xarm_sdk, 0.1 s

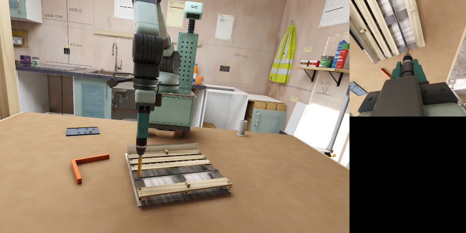R 511 -86 951, 0 0 -100, 99 14 0, 31. Camera 1062 -43 1160, -96 8 -27, 5 99 11
arm.set_servo_cartesian([511.1, -86.2, 950.5, 179.9, -0.3, 98.2])
arm.set_gripper_position(279)

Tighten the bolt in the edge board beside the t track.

arm.set_servo_cartesian([511.1, -86.2, 949.9, 179.9, -0.2, 98.2])
arm.set_gripper_position(0)
